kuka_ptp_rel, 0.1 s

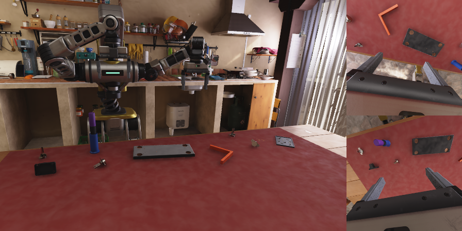R joints 108 10 -69 81 -75 115 -102, 403 -5 1164, 0 0 -100, 0 100 0, 110. L joints -20 119 31 99 118 -93 23, 390 382 1103, -1 0 -100, 0 -100 0, 110. Torso joints 392. Base. Camera 1375 -46 1274, -91 30 -29, 30 95 3

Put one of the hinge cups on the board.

L: PTP_REL {A1 0.88, A2 -1.67, A3 -0.79, A4 0.48, A5 -1.26, A6 0.07, A7 -0.30}
